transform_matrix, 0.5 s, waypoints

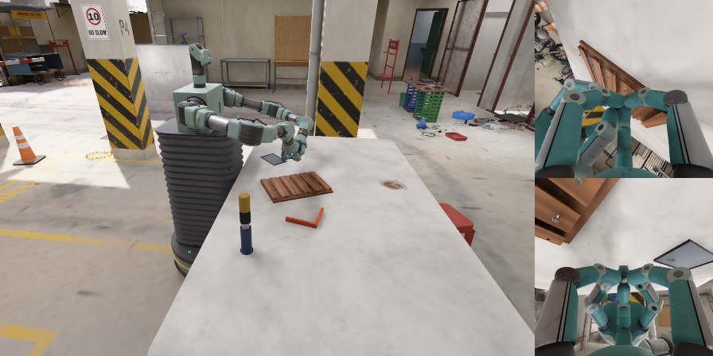R 527 -15 85, 18 54 -82, -69 66 29, 9, tips 0 -13 131, 11 6 131, -11 6 131. L 528 -13 73, -23 -71 -66, 21 63 -75, 0, tips 0 8 131, 7 -3 131, -7 -4 131. Base. Camera 585 -1430 702, -13 88 -47, 99 14 0
right matrix: -0.699 -0.693 0.175 0.527 -0.520 0.661 0.540 -0.015 -0.491 0.287 -0.823 0.085; gripper: 0.009; thumb: 0.000 -0.013 0.131; index: 0.011 0.006 0.131; middle: -0.011 0.006 0.131
left matrix: -0.950 0.205 -0.235 0.528 0.312 0.627 -0.714 -0.013 0.000 -0.752 -0.659 0.073; gripper: 0.000; thumb: 0.000 0.008 0.131; index: 0.007 -0.003 0.131; middle: -0.007 -0.004 0.131
base: 0.000 0.000 0.000

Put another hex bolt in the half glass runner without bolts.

right gripper: 0.000; thumb: 0.000 -0.008 0.129; index: 0.005 0.003 0.128; middle: -0.005 0.002 0.128
left matrix: -0.950 0.205 -0.234 0.528 0.312 0.627 -0.714 -0.013 0.000 -0.752 -0.660 0.073; thumb: 0.000 0.007 0.130; index: 0.004 -0.002 0.129; middle: -0.005 -0.003 0.129
